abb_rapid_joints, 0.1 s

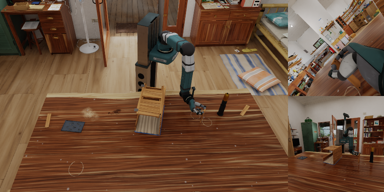R joints 45 70 107 -87 87, 521 -419 136, 99 -15 -2, -15 -99 4, 12, tips 18 28 107, 17 64 108, 6 45 63. Torso joints 666. Base. Camera 550 -1558 1282, -29 67 -69, 91 41 1
MoveAbsJ [45.5,69.7,107.0,-87.3,87.4], vmax, fine, tool0;
g_MoveTo 12.1;
Set_thumb [18.1,27.6,106.8];
Set_index [17.5,64.3,108.4];
Set_middle [6.1,45.1,62.6];
Set_torso [666.1];
Set_base [0.0,0.0,0.0];

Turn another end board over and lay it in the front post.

MoveAbsJ [45.6,72.1,104.9,-90.3,91.8], vmax, fine, tool0;
g_MoveTo 0.0;
Set_thumb [17.1,32.6,102.8];
Set_index [19.7,55.9,104.9];
Set_middle [6.1,44.8,63.2];
Set_base [0.3,0.0,0.0];
